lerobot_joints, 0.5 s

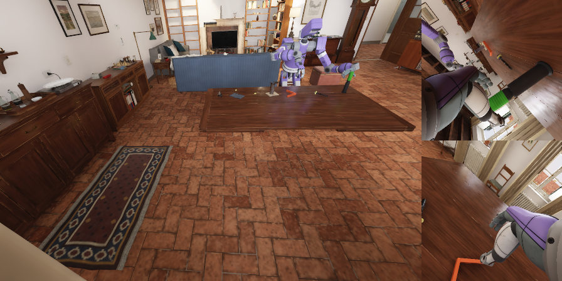R joints 107 42 -70 86 -120 68 -149, 656 -175 974, 4 -1 -100, 97 22 4, 68, tips 15 5 124, 24 88 125, 6 88 125, -10 40 66. L joints 43 31 28 83 95 -81 -158, 569 378 925, 98 -16 -14, 18 97 13, 80, tips 15 1 124, 21 -94 126, 4 -95 125, -12 -95 122. Torso joints 392. Base. Camera 2602 -933 1571, -80 -9 -59, -7 100 -5
{"right_j1.pos": 107.2, "right_j2.pos": 41.6, "right_j3.pos": -69.7, "right_j4.pos": 86.5, "right_j5.pos": -120.5, "right_j6.pos": 68.1, "right_j7.pos": -149.0, "right_grip.pos": 70, "right_thumb_x.pos": 14.7, "right_thumb_y.pos": 5.4, "right_thumb_z.pos": 124.1, "right_index_x.pos": 23.9, "right_index_y.pos": 87.7, "right_index_z.pos": 125.2, "right_middle_x.pos": 5.9, "right_middle_y.pos": 88.4, "right_middle_z.pos": 125.1, "right_ring_x.pos": -10.0, "right_ring_y.pos": 39.9, "right_ring_z.pos": 65.8, "left_j1.pos": 43.4, "left_j2.pos": 30.6, "left_j3.pos": 28.1, "left_j4.pos": 83.3, "left_j5.pos": 95.1, "left_j6.pos": -81.4, "left_j7.pos": -158.5, "left_grip.pos": 83, "left_thumb_x.pos": 15.0, "left_thumb_y.pos": 0.5, "left_thumb_z.pos": 124.4, "left_index_x.pos": 21.0, "left_index_y.pos": -94.1, "left_index_z.pos": 125.5, "left_middle_x.pos": 4.1, "left_middle_y.pos": -94.5, "left_middle_z.pos": 125.5, "left_ring_x.pos": -12.2, "left_ring_y.pos": -95.2, "left_ring_z.pos": 121.8, "t1.pos": 392.4, "forward.pos": 0.0, "left.pos": 0.0, "turn_left.pos": 0.0}

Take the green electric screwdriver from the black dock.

{"right_j1.pos": 107.2, "right_j2.pos": 41.6, "right_j3.pos": -69.7, "right_j4.pos": 86.4, "right_j5.pos": -120.5, "right_j6.pos": 68.0, "right_j7.pos": -149.0, "right_grip.pos": 70, "right_thumb_x.pos": 14.8, "right_thumb_y.pos": 5.5, "right_thumb_z.pos": 124.1, "right_index_x.pos": 23.9, "right_index_y.pos": 87.9, "right_index_z.pos": 125.2, "right_middle_x.pos": 5.9, "right_middle_y.pos": 88.9, "right_middle_z.pos": 125.0, "right_ring_x.pos": -10.0, "right_ring_y.pos": 39.9, "right_ring_z.pos": 65.9, "left_j1.pos": 57.5, "left_j2.pos": 29.5, "left_j3.pos": 18.9, "left_j4.pos": 66.9, "left_j5.pos": 90.5, "left_j6.pos": -77.9, "left_j7.pos": -164.1, "left_grip.pos": 83, "left_thumb_x.pos": 15.2, "left_thumb_y.pos": 0.8, "left_thumb_z.pos": 124.3, "left_index_x.pos": 21.0, "left_index_y.pos": -94.2, "left_index_z.pos": 125.5, "left_middle_x.pos": 4.2, "left_middle_y.pos": -94.7, "left_middle_z.pos": 125.5, "left_ring_x.pos": -12.2, "left_ring_y.pos": -95.0, "left_ring_z.pos": 121.8, "t1.pos": 392.4, "forward.pos": -0.1, "left.pos": -0.1, "turn_left.pos": 0.0}
